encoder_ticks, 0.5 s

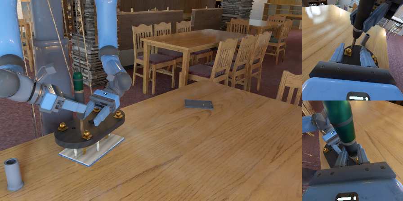R joints 13 13 91 65 -102 103, 524 -112 221, 10 88 -46, 99 -14 -5, 29. L joints -18 -2 93 63 -47 114, 503 -74 157, 45 -83 -32, -86 -50 8, 50. Torso joints 724. Base. Camera 1291 -403 573, -74 55 -38, 58 81 3
2191,2192,3088,2785,890,3223,29,1843,2020,3101,2770,1517,3340,50,724,0,0,2048

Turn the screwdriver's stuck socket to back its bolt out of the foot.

2181,2201,3080,2766,886,3244,20,1844,2021,3101,2770,1516,3340,50,724,0,0,2048
